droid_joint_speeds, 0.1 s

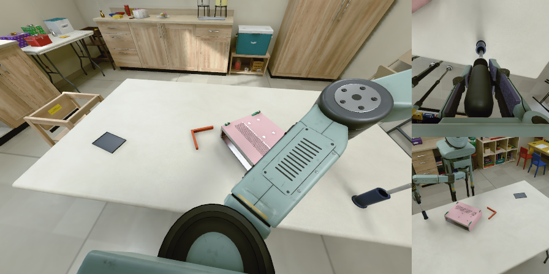R joints 35 113 88 57 69 103 -107, 473 -568 258, -4 0 -100, 20 -98 -1, 32. Torso joints 611. Base. Camera 234 10 577, 65 9 -75, 13 -99 0

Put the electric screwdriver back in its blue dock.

[0.00, 0.00, 0.00, 0.00, 0.00, 0.00, 0.00, 1.00, 0.000, 0.000, 0.000, 0.00]
